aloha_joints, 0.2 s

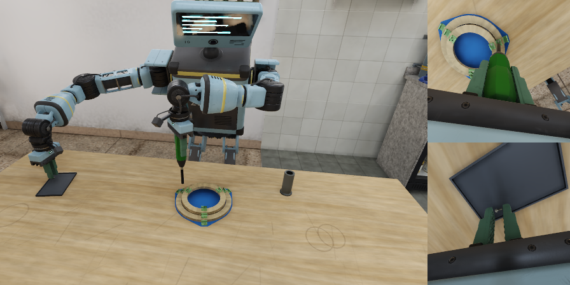R joints 97 72 -82 71 -92 77 -88, 489 -599 30, -1 0 -100, 100 -7 0, 15. L joints 124 2 -87 77 95 -94 22, 507 -52 203, -1 0 -100, -80 -60 1, 33. Torso joints 385. Base. Camera 1271 146 656, -88 -9 -47, -12 99 2
[2.159, 0.042, -1.520, 1.345, 1.655, -1.649, 0.382, 0.30, 1.698, 1.261, -1.428, 1.231, -1.610, 1.337, -1.534, 0.14, 0.385, 0.000, 0.000, 0.000]

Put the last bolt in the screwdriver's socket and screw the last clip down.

[2.161, 0.042, -1.519, 1.346, 1.656, -1.650, 0.382, 0.00, 1.693, 1.263, -1.429, 1.234, -1.609, 1.331, -1.532, 0.14, 0.385, 0.000, 0.000, 0.000]
